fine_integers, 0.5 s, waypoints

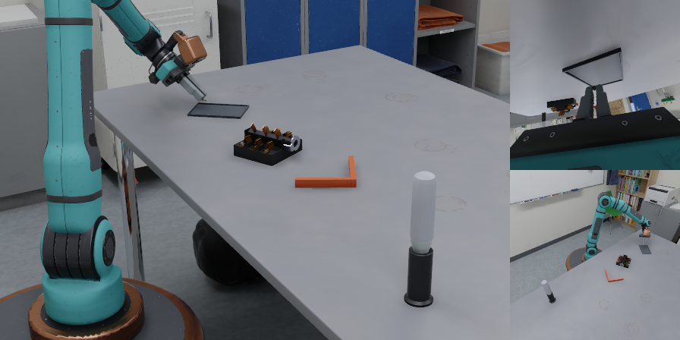R 649 49 49, 7 -75 -66, 100 9 0, 7. Base. Camera -1161 -1178 764, 79 47 -40, 49 -87 -3
64936,4940,4897,16279,17779,-7342,675,0,0,0

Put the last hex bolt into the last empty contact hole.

56610,-3103,8283,23875,14995,-6019,426,0,0,2
